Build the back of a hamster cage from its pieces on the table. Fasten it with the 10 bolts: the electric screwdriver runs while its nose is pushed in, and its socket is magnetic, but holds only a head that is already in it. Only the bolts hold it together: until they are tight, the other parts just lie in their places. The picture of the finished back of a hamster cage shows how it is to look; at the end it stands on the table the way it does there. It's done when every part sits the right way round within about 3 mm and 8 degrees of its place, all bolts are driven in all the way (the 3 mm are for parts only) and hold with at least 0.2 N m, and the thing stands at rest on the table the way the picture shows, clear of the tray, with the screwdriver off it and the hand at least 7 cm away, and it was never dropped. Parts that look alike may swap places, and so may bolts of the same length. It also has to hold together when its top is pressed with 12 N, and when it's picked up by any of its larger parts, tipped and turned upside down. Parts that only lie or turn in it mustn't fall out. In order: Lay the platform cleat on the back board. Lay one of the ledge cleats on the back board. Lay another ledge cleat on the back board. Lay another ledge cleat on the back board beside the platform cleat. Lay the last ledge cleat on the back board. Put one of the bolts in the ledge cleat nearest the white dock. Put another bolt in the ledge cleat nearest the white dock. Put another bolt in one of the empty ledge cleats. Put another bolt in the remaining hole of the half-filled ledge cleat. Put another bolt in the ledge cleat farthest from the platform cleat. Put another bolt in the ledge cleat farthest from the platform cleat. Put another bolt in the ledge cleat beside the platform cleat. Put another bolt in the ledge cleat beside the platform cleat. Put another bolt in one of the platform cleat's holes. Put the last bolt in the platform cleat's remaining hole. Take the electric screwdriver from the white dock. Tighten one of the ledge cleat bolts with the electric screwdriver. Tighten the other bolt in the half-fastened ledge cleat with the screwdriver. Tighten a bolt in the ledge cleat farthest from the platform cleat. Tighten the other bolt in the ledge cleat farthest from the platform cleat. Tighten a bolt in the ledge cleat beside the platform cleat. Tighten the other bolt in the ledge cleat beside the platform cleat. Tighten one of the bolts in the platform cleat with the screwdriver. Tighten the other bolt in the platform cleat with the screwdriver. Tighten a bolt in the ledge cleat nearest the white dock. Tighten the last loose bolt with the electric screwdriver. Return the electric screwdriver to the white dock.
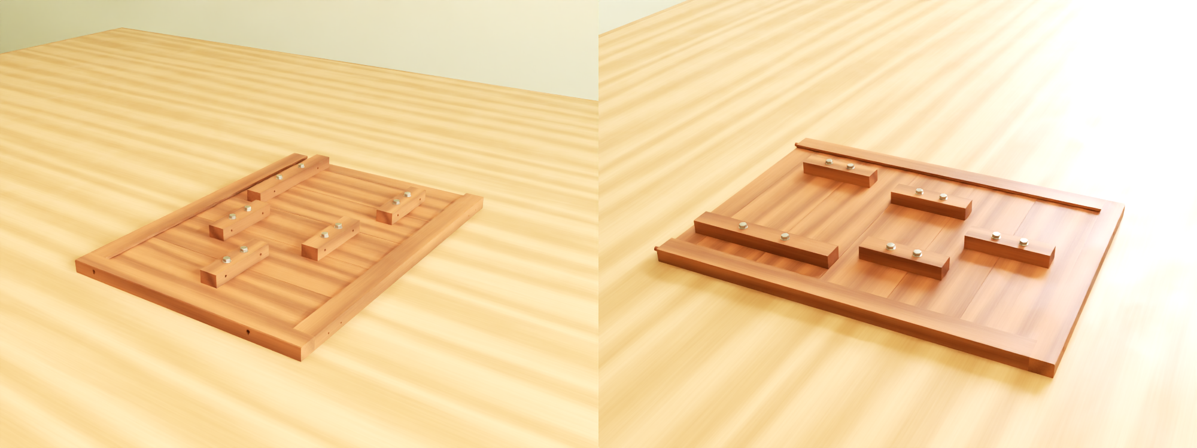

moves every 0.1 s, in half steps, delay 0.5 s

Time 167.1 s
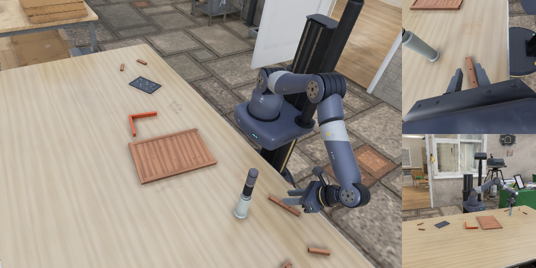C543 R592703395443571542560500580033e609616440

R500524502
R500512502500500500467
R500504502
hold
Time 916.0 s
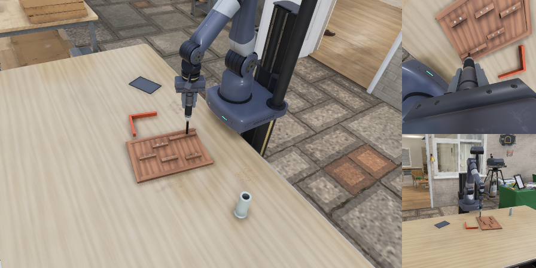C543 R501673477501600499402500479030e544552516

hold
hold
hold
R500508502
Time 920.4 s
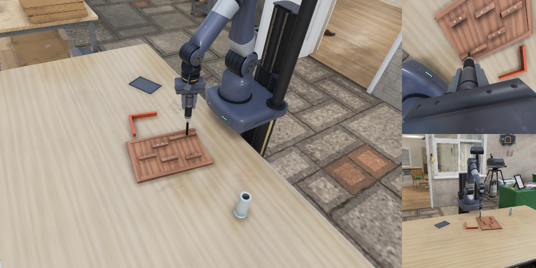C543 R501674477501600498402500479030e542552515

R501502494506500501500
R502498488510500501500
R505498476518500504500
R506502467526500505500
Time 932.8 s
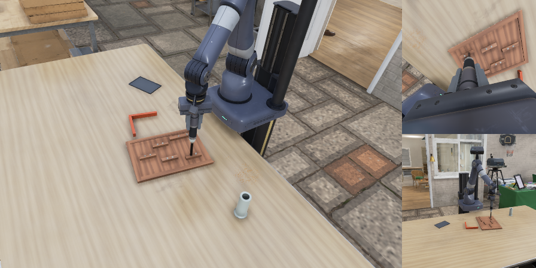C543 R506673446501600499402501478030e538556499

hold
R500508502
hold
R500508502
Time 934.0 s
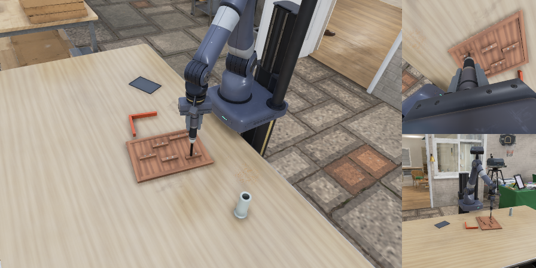C543 R506674446501600499402501478030e537557498

hold
R500508502
hold
R500508502
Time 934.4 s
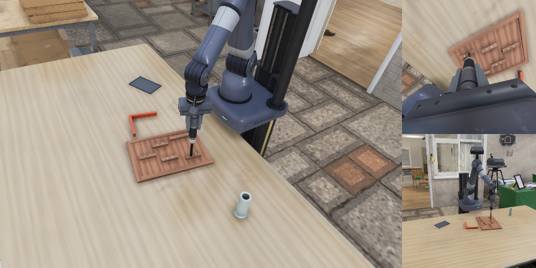C543 R506674446501600499402501478030e537557498

hold
R500508502
hold
R500508502500500500500
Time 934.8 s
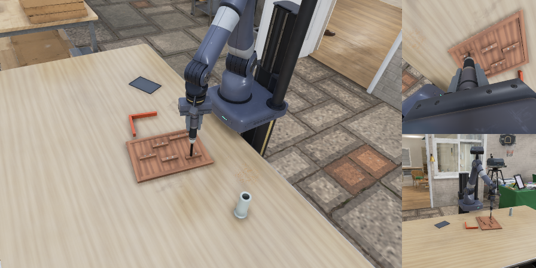C543 R506674446501600499402501478030e537557498

hold
hold
hold
hold
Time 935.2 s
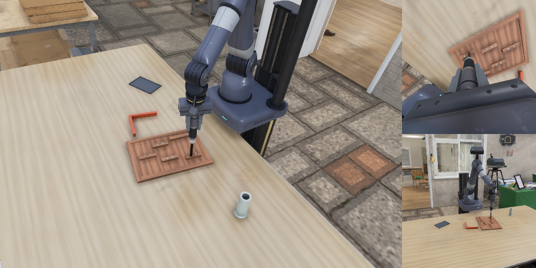C543 R506674446501600499402500478030e537557498

hold
hold
hold
hold
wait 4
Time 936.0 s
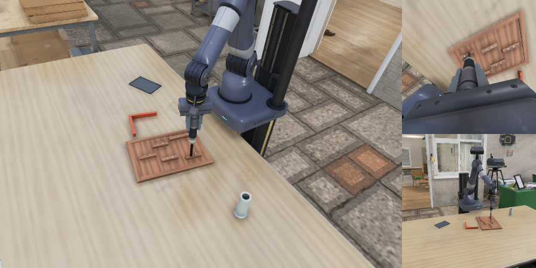C543 R506674446501600499402500478030e537557498

hold
hold
hold
hold
hold
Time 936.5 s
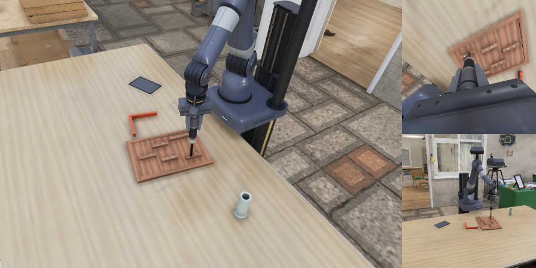C543 R506674446501600499402500478030e537557498

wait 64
R506504501499500504500
R514498502501500510500
R526498501502500518500
R536502501501500526500
R542506500502500533500
R546508500502500533500
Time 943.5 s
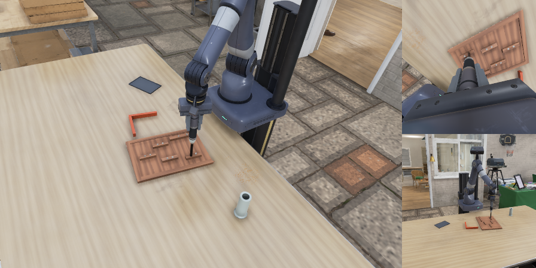C543 R506674446501600499402500478030e537557498

R546512500502500533500
R544514502502500529500
R536512501501500522500
R526508501500500516500
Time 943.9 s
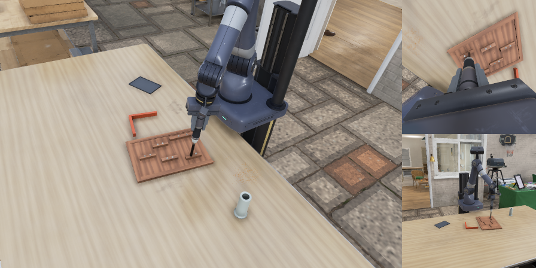C543 R511674446487599500403487478030e543555500

R514498502
R504488503500500498500
R496478501499500492500
R488472500500500486500
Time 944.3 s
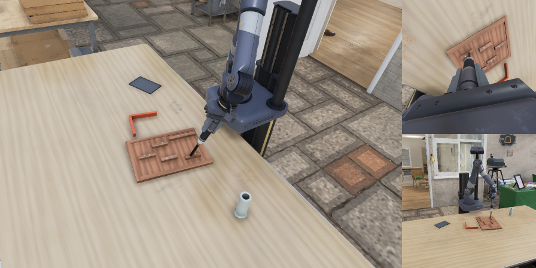C543 R522676445459591501411460478030e551556496

R477470503499500476500
R467472504498500467500
R461478503499500466500
R461486503498500467500
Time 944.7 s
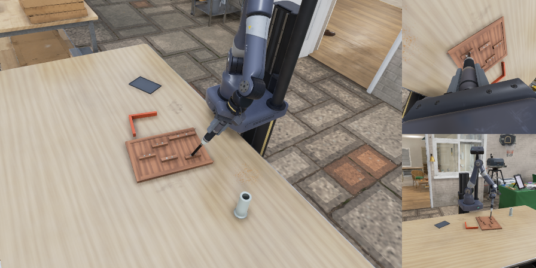C543 R524676446455589501413457478030e553556496

R466492501498500471500
R471494502499498476500
R479496503500498482500
R488498502500500488500
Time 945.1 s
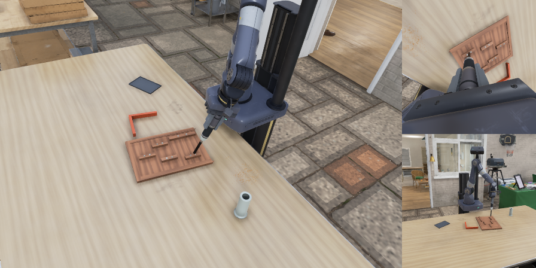C543 R519670446475597500405476478030e548554504

R494498501
R498498502500500498500
hold
hold
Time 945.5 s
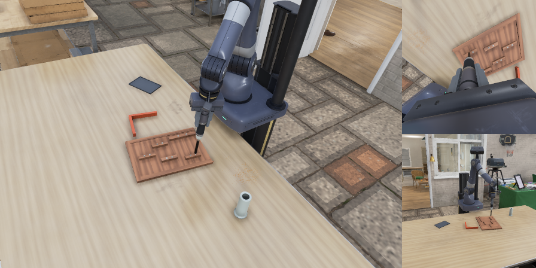C543 R513668446494600499403494478030e543554503

R500498502
hold
hold
hold
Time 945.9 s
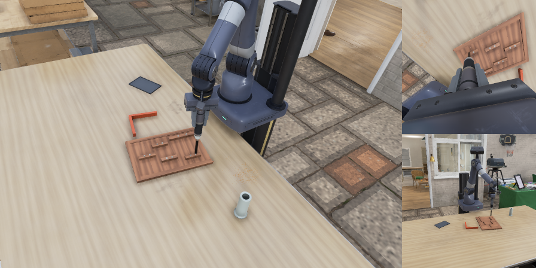C543 R511668446500600499403500478030e542555503

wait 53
R499500506
R499502510
R498502512
R500502512
R501504510
R499504506
R499506504
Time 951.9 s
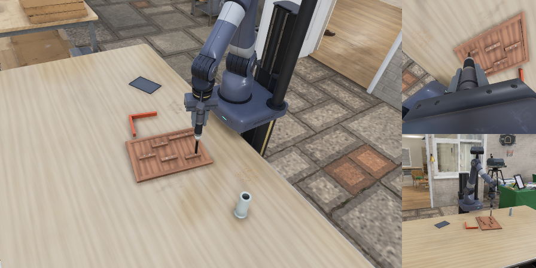C543 R511669446500600499403500478030e541555502

R500506502
R500506502
R500508502
R500510502
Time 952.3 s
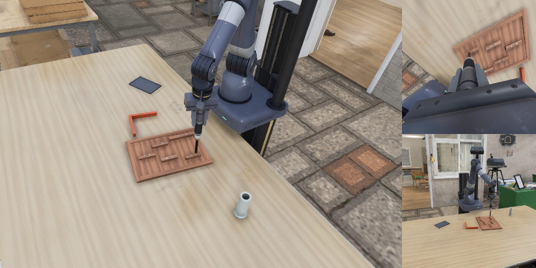C543 R511670448500600499402500478030e541555503

R500510502
R500508502
R500508502
R500508502
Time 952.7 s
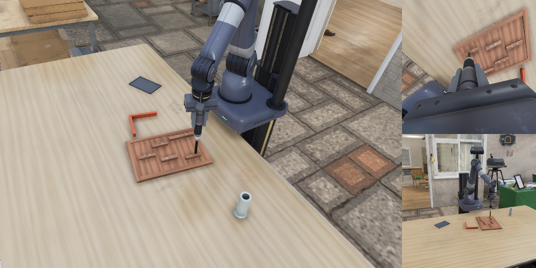C543 R511671448500600499402500478030e541555502

R500508502
hold
hold
R500508502
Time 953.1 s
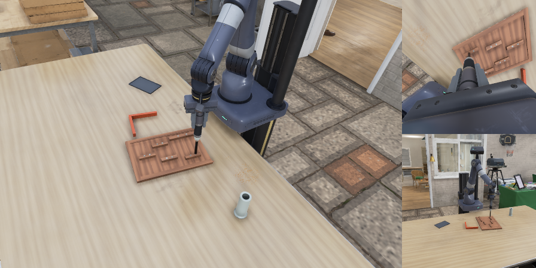C543 R511672448500600499402500478030e540555501

hold
hold
hold
hold
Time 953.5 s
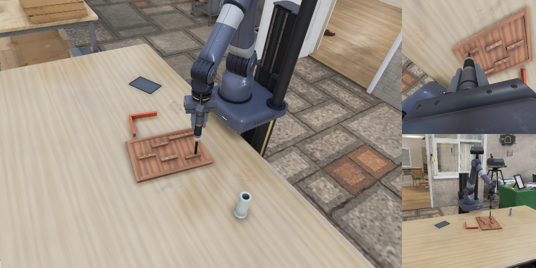C543 R511673448500600499402500478030e540555501

hold
R500508502
hold
hold
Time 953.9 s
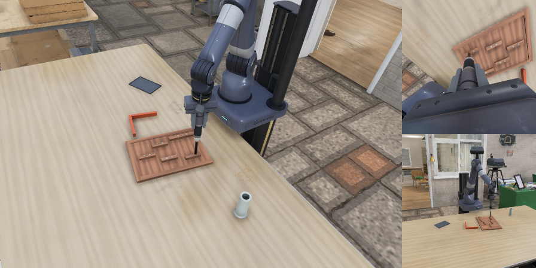C543 R511673448500600499402500478030e540555501

hold
hold
hold
R500508502
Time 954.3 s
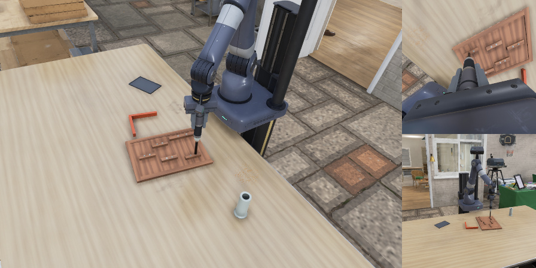C543 R511673448500600499402500478030e540555501

hold
hold
hold
hold
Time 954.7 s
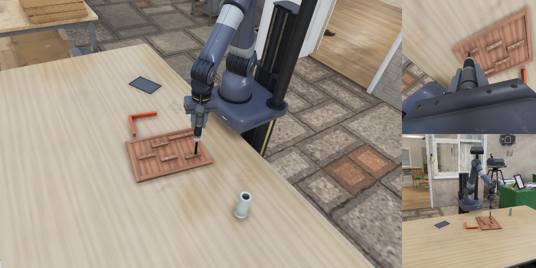C543 R511673448500600499402500478030e540555501

R500508502
hold
hold
hold
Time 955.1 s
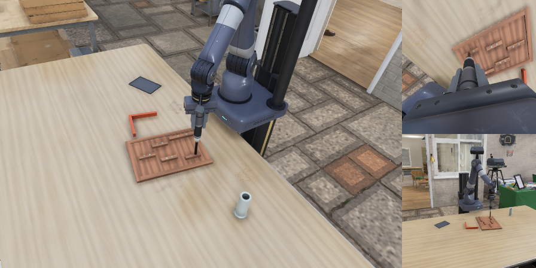C543 R511673448500600499402500478030e540555501

hold
hold
R500508502
hold
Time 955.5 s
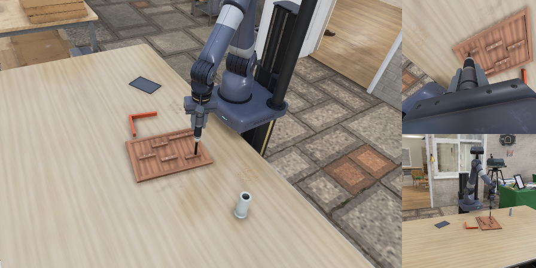C543 R511674448500600499402500478030e540556501

hold
hold
hold
hold
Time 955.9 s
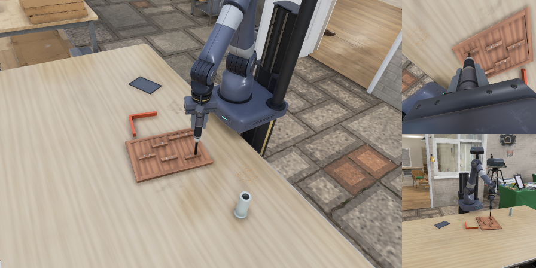C543 R511674448500600499402500478030e540556500

R500508502
hold
hold
hold
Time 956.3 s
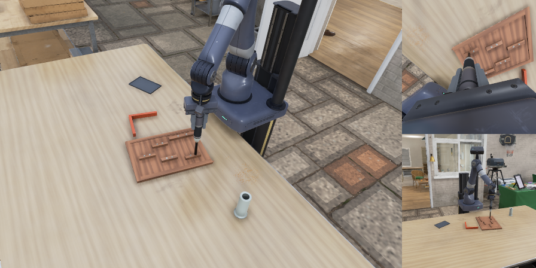C543 R511674448500600500402500478030e540556500

hold
R500508502
hold
hold
